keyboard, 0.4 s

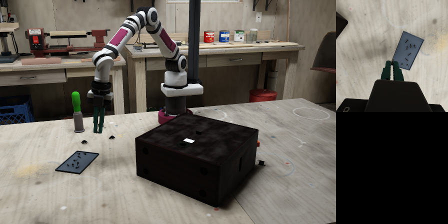R -250 425 988, -14 99 -5, -99 -14 -3, 6. Camera 553, 0 34 94, 100 0 0

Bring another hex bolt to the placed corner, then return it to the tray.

> a38 f72 w26 i1 e13 l7 x6
